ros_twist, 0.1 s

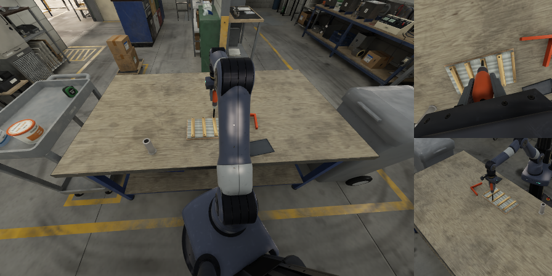R 598 -203 188, -3 2 -100, -31 -95 -1, 34. Base. Camera 8 122 688, 55 -25 -80, -42 -91 0

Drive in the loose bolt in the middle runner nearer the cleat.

twist: {linear: {x: -0.001, y: 0.008, z: -0.008}, angular: {x: 0.00, y: 0.00, z: 0.00}}
gripper: {position: 0.024}
cmd_vel: {linear: {x: 0.000, y: 0.000}, angular: {z: 0.00}}
